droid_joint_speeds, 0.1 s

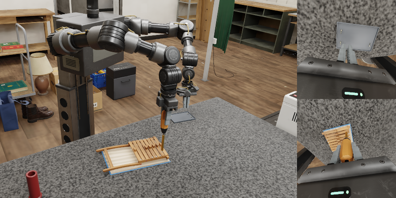R joints 109 14 -128 76 -64 26 -80, 617 -205 215, -2 -3 -100, 78 -62 0, 31. L joints 93 33 -123 97 -51 -4 -71, 537 255 62, 9 -9 -99, -69 -72 1, 7. Torso joints 745. Base. Camera 1051 -1158 829, -43 79 -44, 86 50 5

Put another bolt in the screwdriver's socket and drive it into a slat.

[0.00, 0.00, 0.00, -0.01, 0.00, 0.00, 0.00, 1.00, -0.09, -0.11, -0.06, -0.33, -0.16, 0.19, 0.05, 0.92, 0.000, 0.000, 0.000, 0.00]
